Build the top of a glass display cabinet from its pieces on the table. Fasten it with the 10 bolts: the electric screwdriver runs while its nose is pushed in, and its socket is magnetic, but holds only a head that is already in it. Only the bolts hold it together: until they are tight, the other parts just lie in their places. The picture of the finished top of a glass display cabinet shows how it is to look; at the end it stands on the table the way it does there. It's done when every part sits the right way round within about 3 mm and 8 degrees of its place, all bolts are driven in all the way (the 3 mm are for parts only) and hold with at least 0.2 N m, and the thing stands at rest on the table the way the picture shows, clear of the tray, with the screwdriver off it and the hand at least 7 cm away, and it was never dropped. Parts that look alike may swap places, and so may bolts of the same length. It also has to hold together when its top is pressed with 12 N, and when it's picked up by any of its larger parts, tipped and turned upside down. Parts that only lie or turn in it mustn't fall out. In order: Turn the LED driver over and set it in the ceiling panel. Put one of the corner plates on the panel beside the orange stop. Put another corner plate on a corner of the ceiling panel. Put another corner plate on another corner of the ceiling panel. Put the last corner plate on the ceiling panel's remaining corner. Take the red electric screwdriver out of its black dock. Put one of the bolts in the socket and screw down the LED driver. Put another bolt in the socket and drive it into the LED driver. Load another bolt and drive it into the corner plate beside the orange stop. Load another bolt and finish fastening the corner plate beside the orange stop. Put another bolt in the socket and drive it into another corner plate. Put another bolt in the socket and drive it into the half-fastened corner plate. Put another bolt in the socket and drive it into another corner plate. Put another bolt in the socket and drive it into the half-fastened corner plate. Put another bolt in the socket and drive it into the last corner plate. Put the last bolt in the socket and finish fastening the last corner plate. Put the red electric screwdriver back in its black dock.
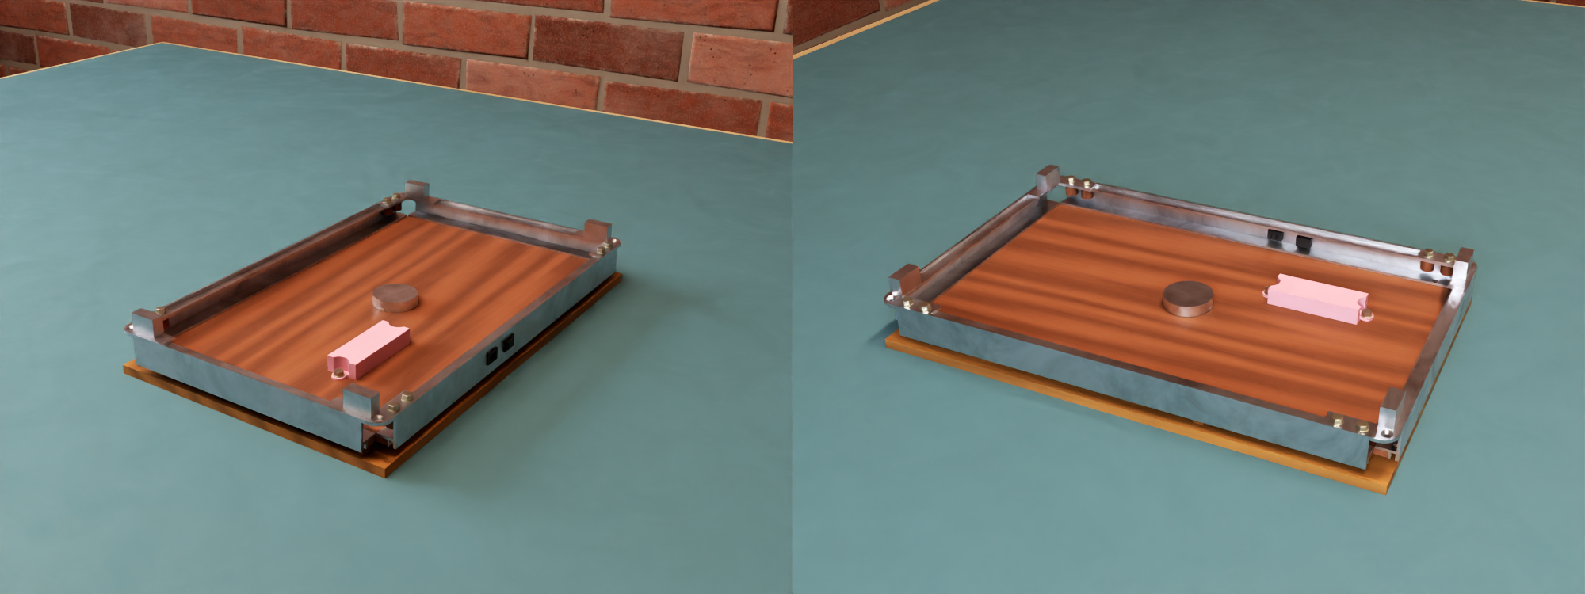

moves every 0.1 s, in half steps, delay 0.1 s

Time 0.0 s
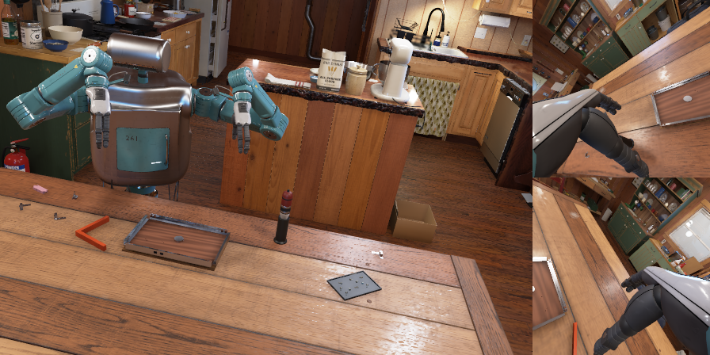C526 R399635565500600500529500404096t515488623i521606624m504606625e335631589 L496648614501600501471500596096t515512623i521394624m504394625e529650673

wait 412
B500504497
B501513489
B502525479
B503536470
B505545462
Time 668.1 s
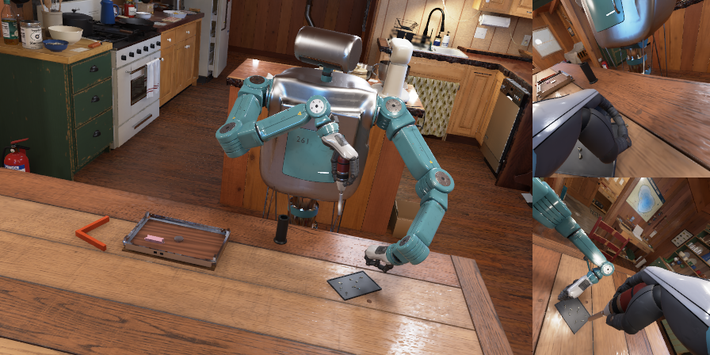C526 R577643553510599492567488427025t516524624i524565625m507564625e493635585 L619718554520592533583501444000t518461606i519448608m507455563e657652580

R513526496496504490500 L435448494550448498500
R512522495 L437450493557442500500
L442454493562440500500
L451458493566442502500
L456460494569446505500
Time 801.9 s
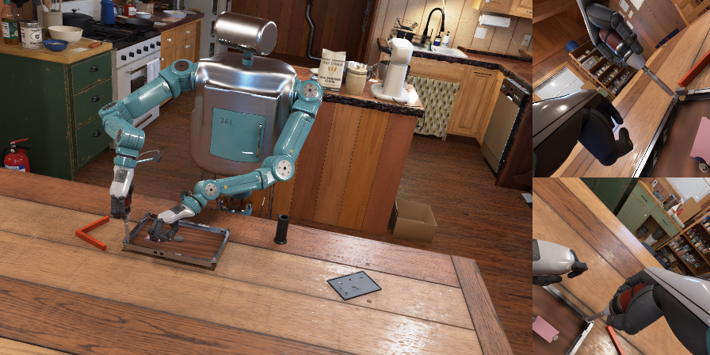C526 R417689550502598518484518403025t515524624i523565625m507564625e389644632 L445710545474591467559541570002t518466606i518440608m506457574e533669615

R492498467523502495500
R494500473520500495500
hold
R499498496503500500500
hold
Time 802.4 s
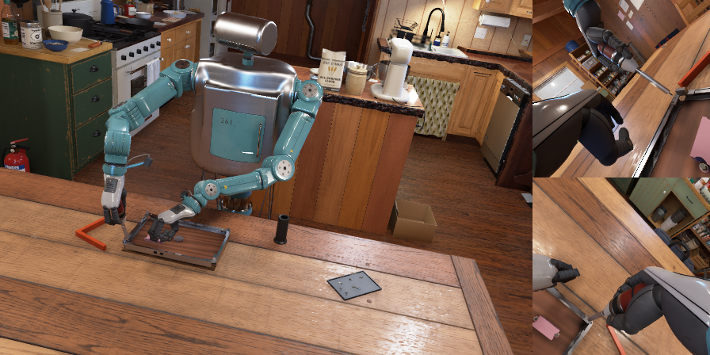C526 R415689544506593537484537408025t515525624i523565625m507564625e401638620 L445710545474591468559541570002t518466606i518440608m506457574e533669615

hold
hold
R500498500
hold
hold
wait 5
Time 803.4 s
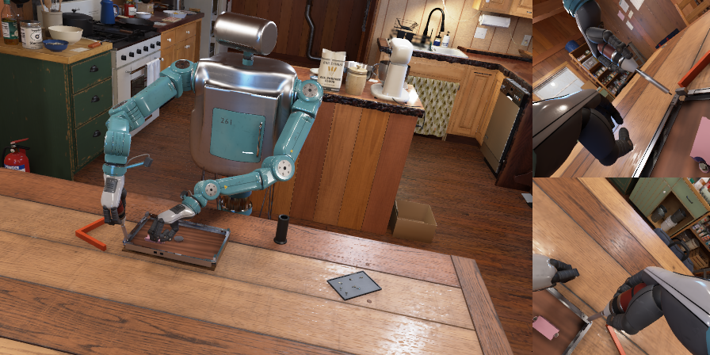C526 R415689544505593537484537408025t515525624i523565625m507564625e401638620 L445710545474591468559541570002t518466606i518440608m506457574e533669615

hold
hold
hold
Rt505535487
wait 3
Rt503535486
hold
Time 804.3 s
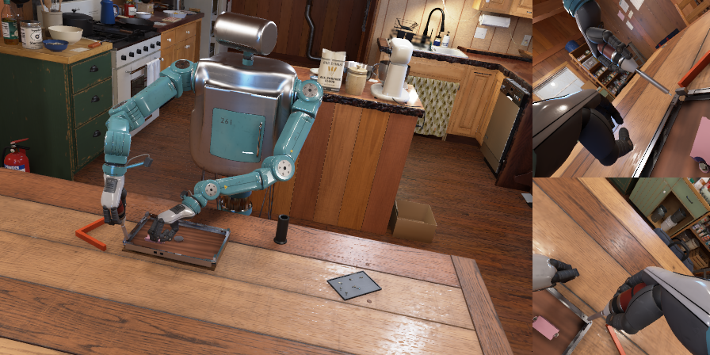C526 R415689544505593537484537408025t516525624i524565625m507564625e401638620 L445710545474591468559541570002t518466606i518440608m506457574e533669615

hold
hold
hold
hold
hold
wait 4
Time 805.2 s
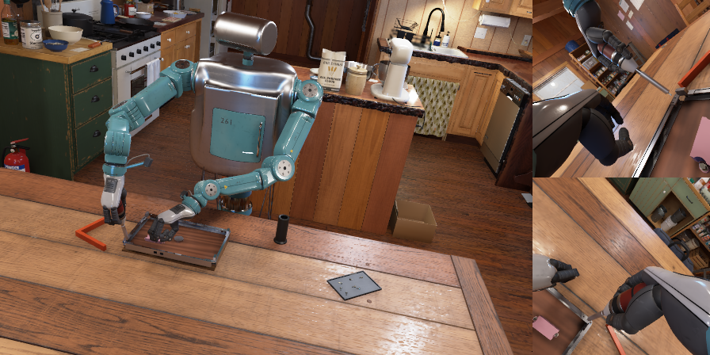C526 R415689544505593537484537408025t516525624i524565625m507564625e401638620 L445710545474591468559541570002t518466606i518440608m506457574e533669615

Ri498484495
hold
hold
hold
Rt502534487
hold
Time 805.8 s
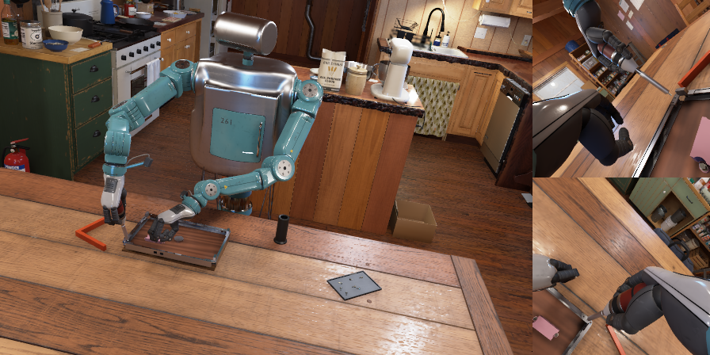C526 R415689544505593537484537408025t516525624i524565625m507564625e401638620 L445710545474591468559541570002t518466606i518440608m506457574e533669615

hold
Rt503534487i497485495
hold
hold
hold
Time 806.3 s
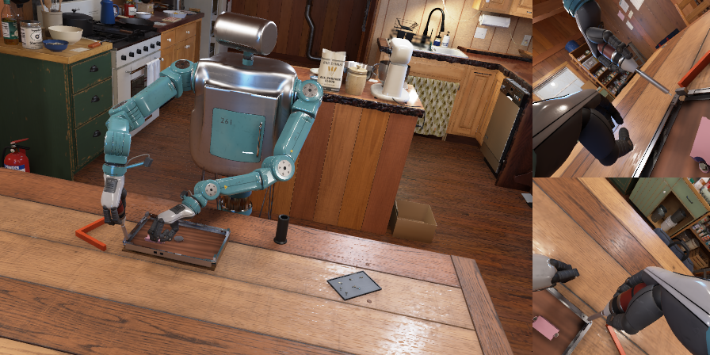C526 R415689544505593537484537408025t515525624i524565625m507564625e401638620 L445710545474591468559541570002t518466606i518440608m506457574e533669615

hold
hold
hold
hold
hold
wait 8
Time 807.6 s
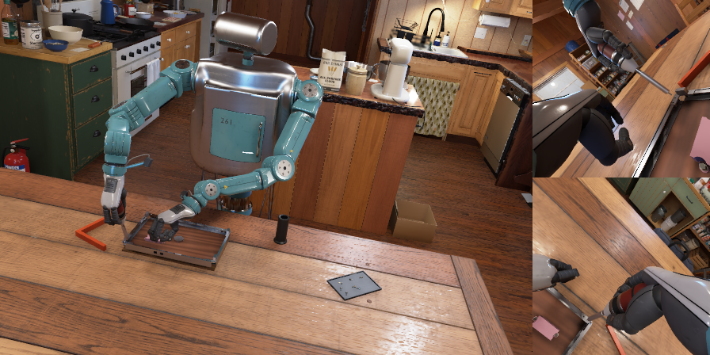C526 R415689544505593537484537408025t515525624i524565625m507564625e401638620 L445710545474591468559541570002t518466606i518440608m506457574e533669615

hold
hold
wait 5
R500502500
R501506501500500503500
R501508501
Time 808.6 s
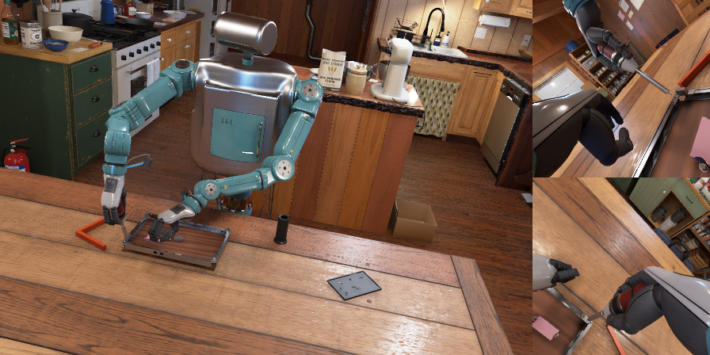C526 R415689544505593536484537408025t515525624i524565625m507564625e401638620 L445710545474591468559541570002t518466606i518440608m506457574e533669615

R501506501
R501504501
hold
R500500500
R500500500
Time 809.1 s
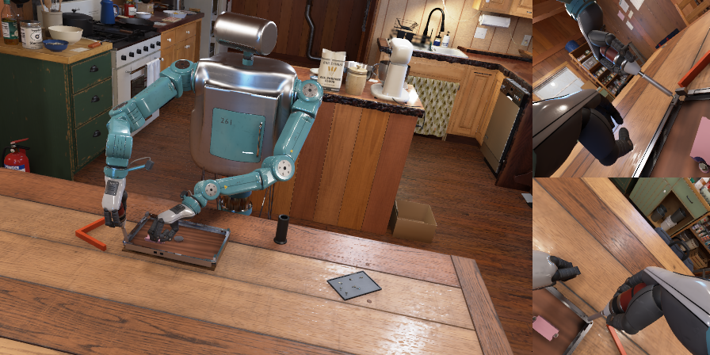C526 R415691544504593537484537408025t515525624i524565625m507564625e401639620 L445710545474591468559541570002t518466606i518440608m506457574e533669615

hold
R500500500
R501500499
hold
R500498497
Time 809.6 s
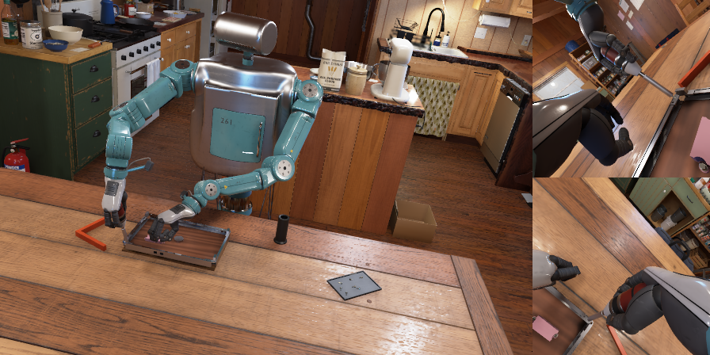C526 R416691544504593537484537408025t515525624i524565625m507564625e402639620 L445710545474591468559541570002t518466606i518440608m506457574e533669615

R500498497
R500498497
R500498497
R503496503493500501500
R504494513486500502500
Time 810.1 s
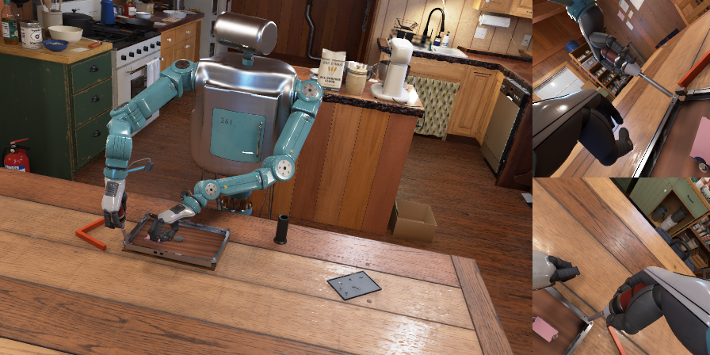C526 R415691544504593537484537409025t515525624i524565625m507564625e402639620 L445710545474591468559541570002t518466606i518440608m506457574e533669615

R504492526477500505500
R505490533471500504500
R508492539469500504500
R508494539469500504500e447516561
R507496534474500504500
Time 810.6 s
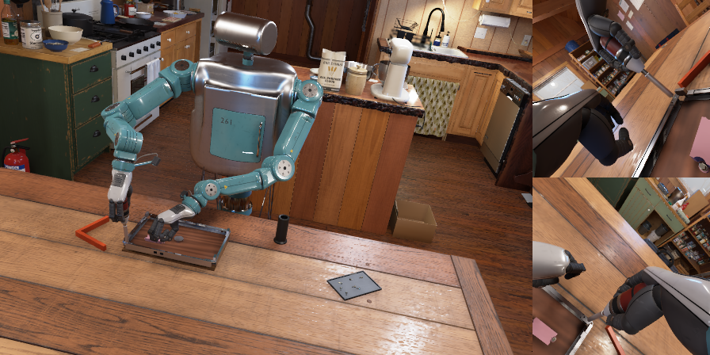C526 R417690551500599514483514403025t515525624i524565625m507564625e387646635 L445710545474591468559541570002t518466606i518440608m506457574e533669615

R504498526481500503500
R504500513490500501500
R501500504
hold
hold
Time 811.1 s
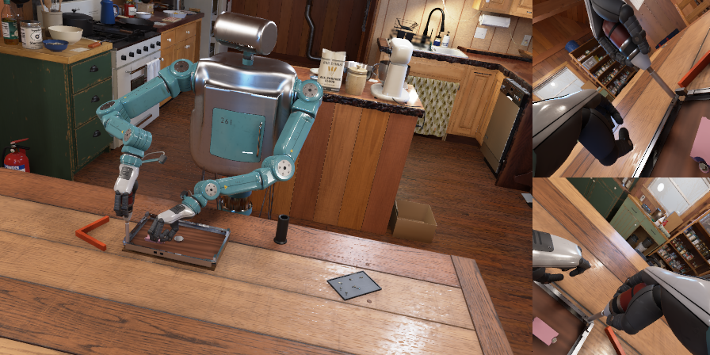C526 R418690555498600503483502402025t515525624i524565625m507564625e384647640 L445710545474591468559541570002t518466606i518440608m506457574e533669615

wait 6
R501500501
R501502501
hold
R500504500
hold
hold
hold
hold
R501504501
hold
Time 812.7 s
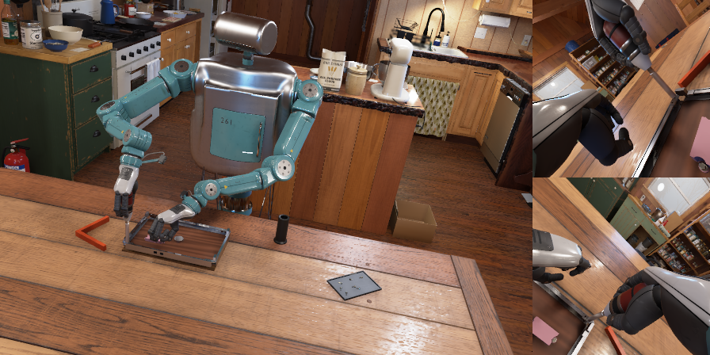C526 R418690555498600503483502402025t515525624i523565625m507564625e384647640 L445710545474591468559541570002t518466606i518440608m506457574e533669615

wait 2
R500506500
R500510500
R501512501
R500514500
R500514500
Rt504534487
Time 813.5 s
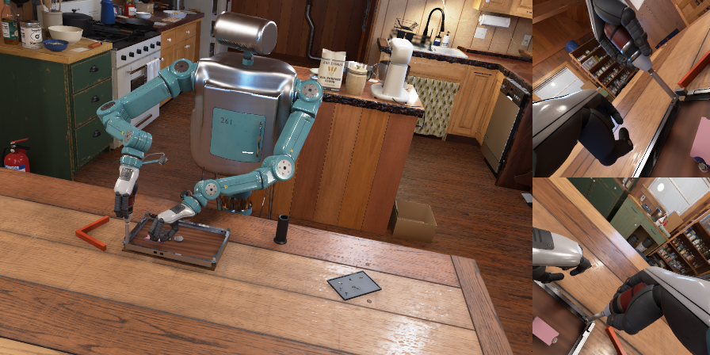C526 R418691555498600503483502402025t515525624i523564625m507564625e384647640 L445710545474591467559541570002t518466606i518440608m506457574e533669615

R500512503i498486495
hold
hold
hold
R499512501501500499500
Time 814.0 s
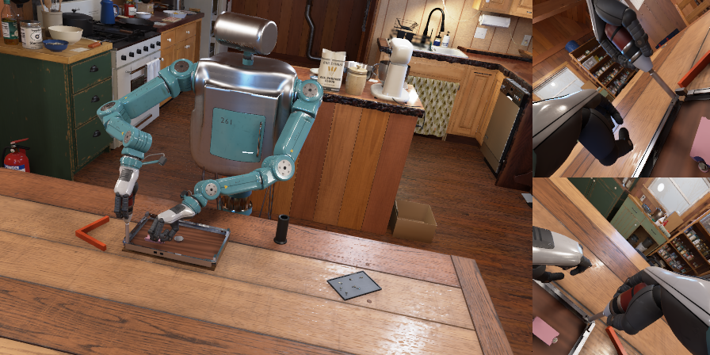C526 R418691555498600503483502401025t515525624i524564625m507564625e384648640 L445710545474591467559541570002t518466606i518440608m506457574e533669615

hold
hold
R500512500
hold
hold
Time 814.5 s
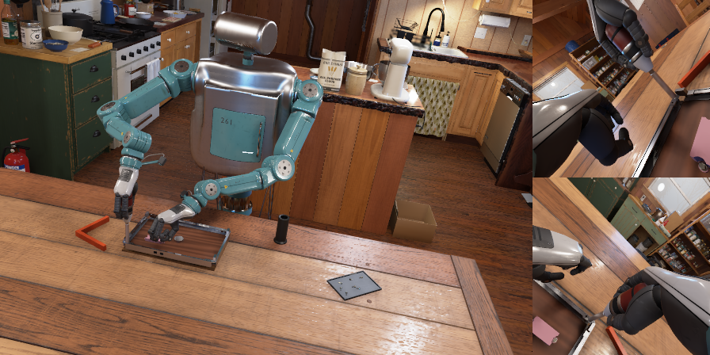C526 R418691555498600503483502401025t515525624i524564625m507564625e384648640 L445710545474591467559541570002t518466606i518440608m506457574e533669615

R500512503
Rt505535487
R499512501m499485494
hold
hold
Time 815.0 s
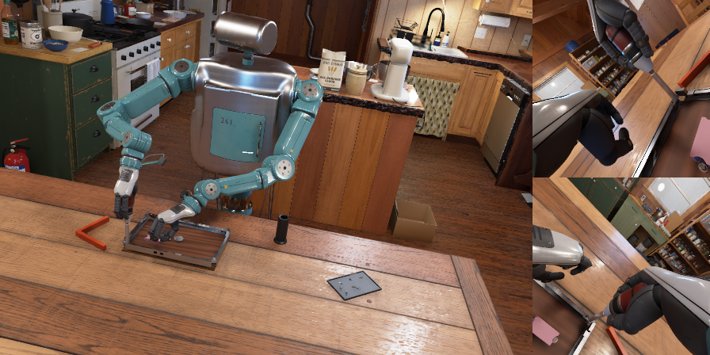C526 R418692555498600503483502401025t515525624i524564625m507564625e384648640 L445710545474591467559541570002t518466606i518440608m506457574e533669615

hold
R501512501m499486494
hold
hold
hold
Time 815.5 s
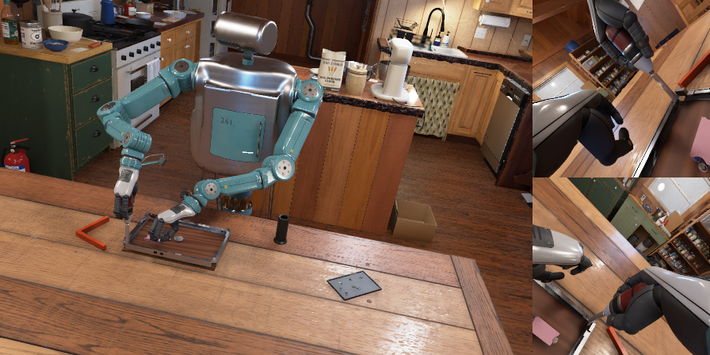C526 R418692555498600503483503401024t515525624i524564625m506564625e384648640 L445710545474591467559541570002t518466606i518440608m506457574e533669615

hold
Ri498485495
hold
hold
hold
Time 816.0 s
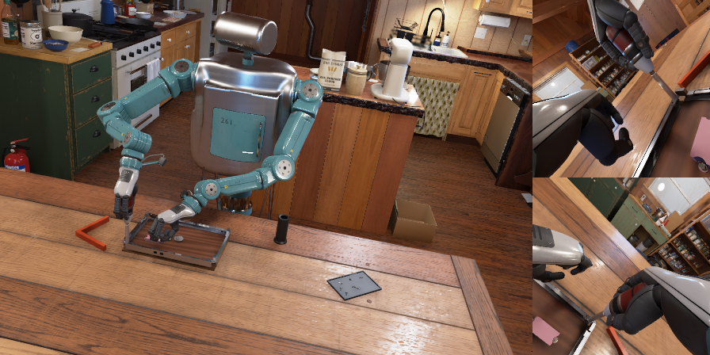C526 R418692555498600503483503401024t515525624i524564625m506564625e384648640 L445710545474591467559541570002t518466606i518440608m506457574e533669615

hold
R499512501i498487496m499484494
Rt514535487m499483493
hold
Rt509535487m500486494
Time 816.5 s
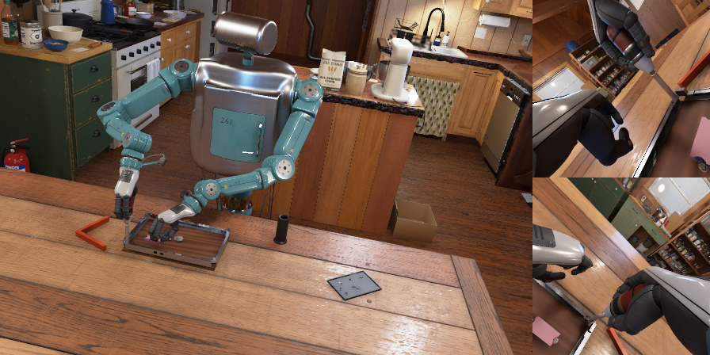C526 R418692555498600503484502401025t513524624i524563625m506564625e384648640 L445710545474591467559541570002t518466606i518440608m506457574e533669615

Rt506534487i497487495
hold
hold
Rt503519495i499492498m500493497
Rt500502500i500499500m500499500
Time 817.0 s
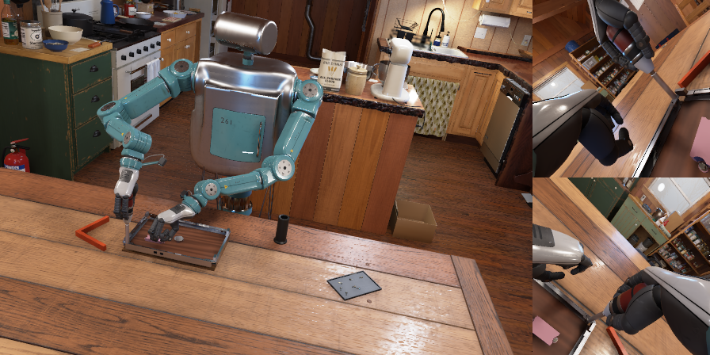C526 R418692555498600503483502401025t515524624i524564625m506564625e384648640 L445710545474591467559541570002t518466606i518440608m506457574e533669615

Rt500499500i500501500m500501500
Rt500499500i500501500m500501500
Rt500499500i500502500m500502500
R500512503t501498500i500503500m500503500
Rt501496500i500506500m500508500
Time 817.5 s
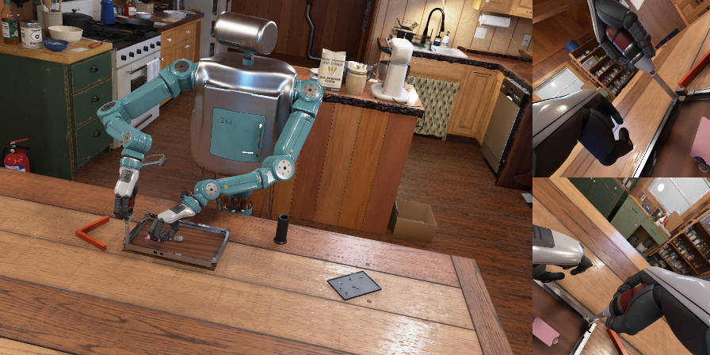C526 R418692554498600502483502401030t515521625i524566625m506566626e384648640 L445710545474591467559541570002t518466606i518440608m506457574e533669615

Rt501498499m500506500
Rt500501500
hold
R497512503t499502500
R497512503503500503500
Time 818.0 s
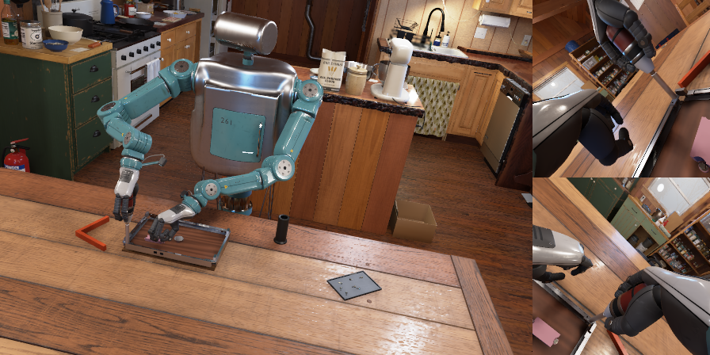C526 R418692554499600502483502401038t516520625i524572625m506573626e384648640 L445710545474591467559541570002t518466606i518440608m506457574e533669615

R496512504t500501500
Rt500501500
R497512503t500506500i500495500m500494500
Rt500501500i500490500m500489500
Rt500504499i500499500m500499499
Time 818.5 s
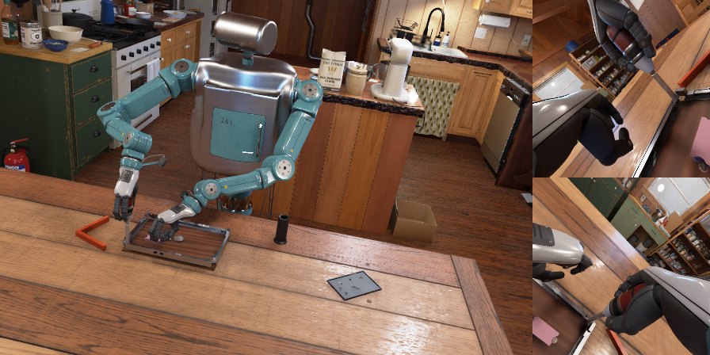C526 R418692555498600502483502401033t515521625i524570625m506570626e384648640 L445710545474591467559541570002t518466606i518440608m506457574e533669615

Rt501513497i499498499m500498498
Rt502526493i498494497m500494496
R499510501501500501500t503533489i498488496m500488495
R497508500m500490496
Rt503534487i499487496m499488495
hold
